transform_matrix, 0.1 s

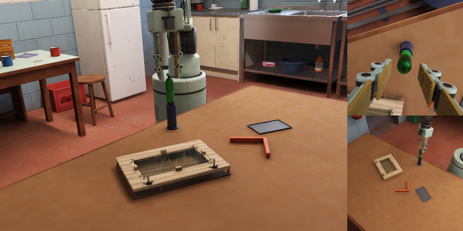R -185 -495 234, 0 -9 -100, 100 9 0, 55. Base. Camera -544 -1841 574, 25 90 -35, 96 -28 -5
matrix: -0.088 0.996 0.003 -0.185 0.992 0.088 -0.086 -0.495 -0.086 -0.005 -0.996 0.234; gripper: 0.055
base: 0.000 0.000 0.000

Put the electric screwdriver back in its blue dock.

matrix: -0.088 0.996 0.007 -0.186 0.993 0.088 -0.079 -0.496 -0.079 0.000 -0.997 0.267
